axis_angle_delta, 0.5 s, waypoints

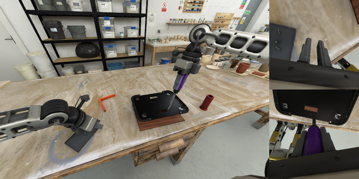R 392 -345 249, -4 16 -99, 26 -95 -17, 29. L 428 42 86, 24 -40 -88, -70 -70 13, 15. Base. Head -20 35. Camera 123 -30 483, 77 -28 -57, -34 -94 0

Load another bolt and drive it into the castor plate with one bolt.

right position: -1.4 -6.0 -0.6; rotation: -0.97 -0.22 -0.01 9.3; gripper: 0.0
left position: 1.2 3.5 -1.5; rotation: 0.21 0.38 0.90 20.7
base: 0.0 0.0 0.0
head: 0.1 0.0
